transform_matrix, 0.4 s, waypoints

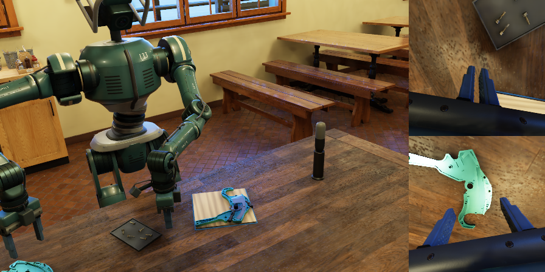R 410 -451 102, 6 -3 -100, -55 83 -6, 75. L 511 -69 72, 0 0 -100, -91 41 1, 9. Base. Camera 1382 -381 740, -81 43 -39, 49 87 -7
right matrix: -0.833 -0.551 0.059 0.410 -0.553 0.833 -0.027 -0.451 -0.035 -0.055 -0.998 0.102; gripper: 0.075
left matrix: -0.413 -0.911 -0.005 0.511 -0.911 0.413 0.004 -0.069 -0.002 0.006 -1.000 0.072; gripper: 0.009
base: 0.000 0.000 0.000

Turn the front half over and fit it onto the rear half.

right matrix: -0.922 -0.388 0.000 0.406 -0.388 0.922 0.004 -0.456 -0.001 0.004 -1.000 0.058; gripper: 0.080
left matrix: -0.413 -0.910 -0.005 0.511 -0.911 0.413 0.004 -0.069 -0.002 0.006 -1.000 0.072; gripper: 0.010
